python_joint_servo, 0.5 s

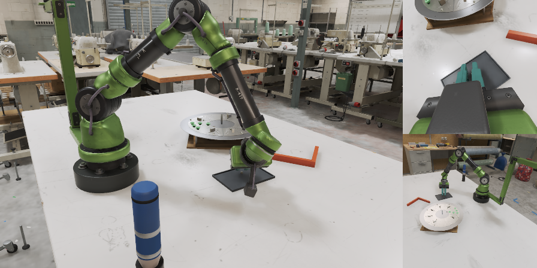R joints 44 45 -13 105 -98 -89 51, 324 -185 32, 36 70 -62, 89 -46 0, 13. Camera -172 -743 401, 51 79 -35, 84 -54 1
arm.servo_j([0.763, 0.785, -0.223, 1.838, -1.710, -1.560, 0.882])
arm.gripper.move(0.013)

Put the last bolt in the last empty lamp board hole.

arm.servo_j([0.764, 0.813, -0.222, 1.827, -1.704, -1.549, 0.861])
